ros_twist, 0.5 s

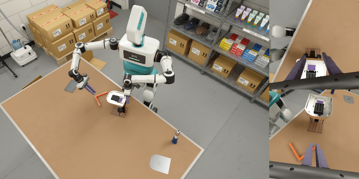R 463 -261 194, -7 57 -82, 99 11 0, 12. L 437 70 245, 1 -1 -100, 96 30 0, 62. Base. Camera 1301 498 1615, -56 -24 -79, -39 92 0

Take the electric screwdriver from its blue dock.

right_twist: {linear: {x: 0.000, y: 0.000, z: 0.000}, angular: {x: 0.00, y: 0.00, z: 0.00}}
right_gripper: {position: 0.012}
left_twist: {linear: {x: 0.046, y: 0.224, z: 0.012}, angular: {x: 0.00, y: 0.00, z: 0.59}}
left_gripper: {position: 0.062}
cmd_vel: {linear: {x: 0.000, y: 0.000}, angular: {z: 0.000}}
